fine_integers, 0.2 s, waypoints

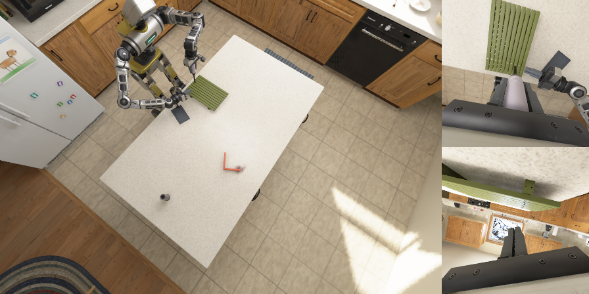R 437 -70 103, 18 95 -26, -90 5 -44, 2. L 458 -10 295, 0 -1 -100, -7 -100 1, 34. Base. Camera 1065 -690 1364, -13 27 -95, 85 53 4
43700,-6985,10307,-15039,11231,6375,164,45793,-1017,29523,31341,-1100,-19,3379,0,0,0

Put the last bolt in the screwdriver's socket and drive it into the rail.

43898,-5418,10185,-12237,13145,8868,0,45824,-921,29023,31356,-1100,-154,2380,-5,3,3
